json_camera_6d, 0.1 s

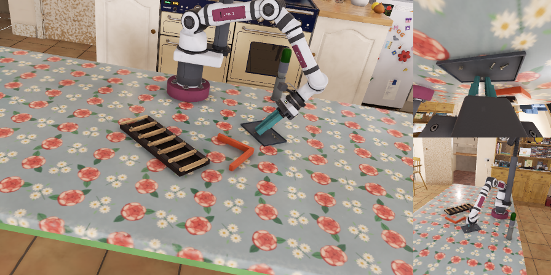R 183 -27 1307, -74 63 25, 17 53 -83, 12. Camera 644, 12 -85 -51
{"arm": {"position": [0.183, -0.027, 1.307], "rotation": [0.653, 0.572, 0.495, 0.168, 0.529, -0.832], "gripper": 0.012}}

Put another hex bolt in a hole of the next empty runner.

{"arm": {"position": [0.183, -0.026, 1.307], "rotation": [0.659, 0.566, 0.495, 0.167, 0.531, -0.830], "gripper": 0.009}}
